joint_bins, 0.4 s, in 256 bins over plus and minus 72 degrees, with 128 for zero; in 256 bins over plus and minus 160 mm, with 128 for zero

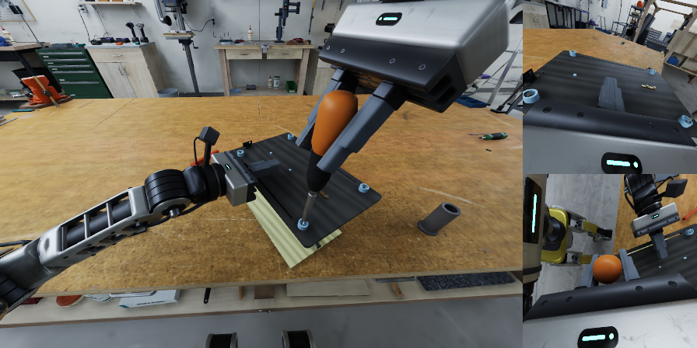R joints 136 48 -100 118 -33 74 140, 279 -71 338, -16 47 -87, 95 32 0, 34. L joints 42 39 -56 128 -142 30 21, 420 -39 200, 48 -86 -15, -87 -48 0, 0. Torso joints 324. Base. Head -2 42. Camera 124 -3 444, 74 -3 -67, -3 -100 0

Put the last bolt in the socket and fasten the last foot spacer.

128 128 128 128 128 128 128 57 128 128 128 128 128 128 128 0 128 128 128 128 128 128
